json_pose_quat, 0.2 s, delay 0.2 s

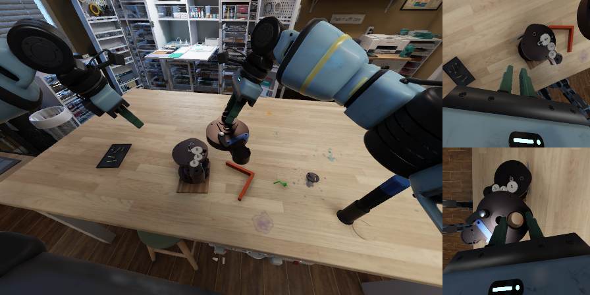R 599 55 271, -11 41 -90, 96 27 0, 38. L 515 314 274, 31 -21 -93, -57 -82 0, 15. Base. Head 10 45. Camera 206 11 522, 70 12 -70, 17 -99 0
{"right": {"position": [0.599, 0.055, 0.271], "rotation": [0.174, -0.590, -0.777, -0.134], "gripper": 0.038}, "left": {"position": [0.515, 0.314, 0.274], "rotation": [0.057, 0.936, -0.294, 0.184], "gripper": 0.015}, "base": [0.000, 0.000, 0.000], "head": [0.170, 0.781]}

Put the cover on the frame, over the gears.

{"right": {"position": [0.598, 0.058, 0.272], "rotation": [0.176, -0.590, -0.777, -0.131], "gripper": 0.028}, "left": {"position": [0.515, 0.317, 0.274], "rotation": [0.058, 0.936, -0.293, 0.184]}, "base": [-0.001, 0.045, 0.000]}
